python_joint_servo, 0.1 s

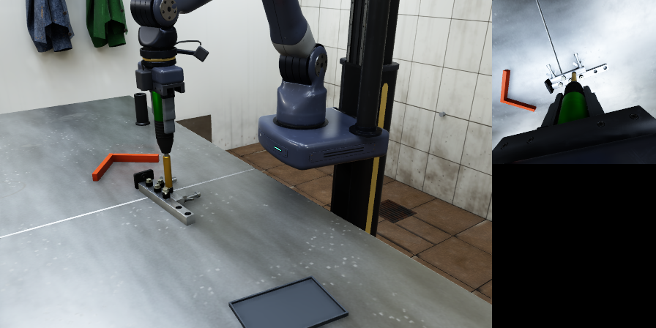R joints -29 40 67 0 74 16, 519 252 937, 0 -1 -100, -22 98 -1, 36. Torso joints 430. Base. Camera 699 1122 1218, -35 -85 -39, -92 38 0
arm.servo_j([-0.502, 0.693, 1.165, -0.003, 1.286, 0.283])
arm.gripper.move(0.036)
torso.move(0.430)
base.move(0.000, 0.000, 0.000)

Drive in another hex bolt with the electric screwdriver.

arm.servo_j([-0.500, 0.704, 1.174, 0.001, 1.269, 0.281])
arm.gripper.move(0.000)
